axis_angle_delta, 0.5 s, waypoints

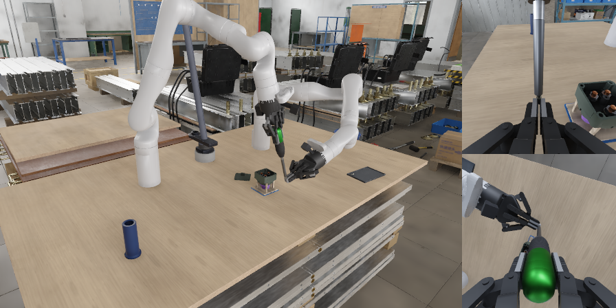R 501 -43 273, 7 29 -95, 35 -90 -25, 32. L 514 34 91, -16 -91 -37, -99 17 0, 2. Camera 1218 -855 645, -71 59 -38, 64 77 1

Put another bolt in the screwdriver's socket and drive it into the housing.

right position: 0.0 0.0 -0.4; rotation: 0.70 -0.67 0.24 0.1; gripper: 2.3
left position: -0.1 -0.1 -0.1; gripper: 0.0
